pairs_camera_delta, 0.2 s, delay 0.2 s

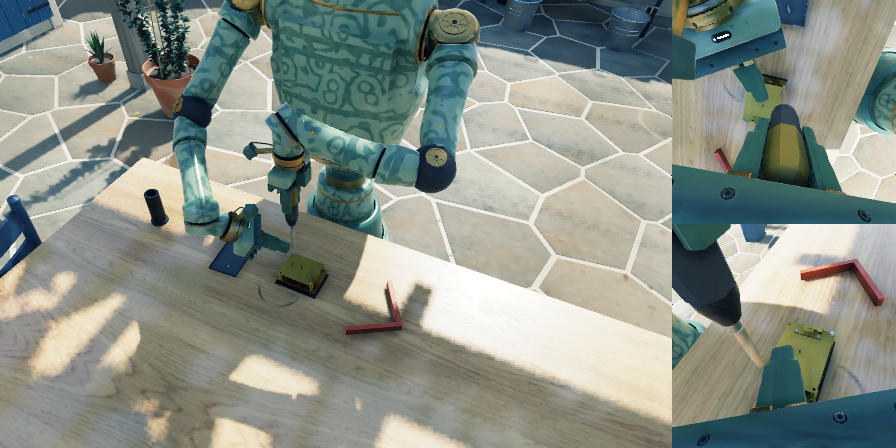R -125 55 1149, 81 34 47, 12 69 -71, 0. L -102 -47 1090, -4 68 73, 41 -65 64, 31. Base. Camera 983, 3 -69 -72

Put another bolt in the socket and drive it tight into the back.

R: position x=-27 y=-13 z=-2 rotation rx=-19.2 ry=-12.5 rz=-9.0 | L: position x=+0 y=-1 z=-1 grip=-31 | base forward=+0 left=+0 turn_left=+0.0
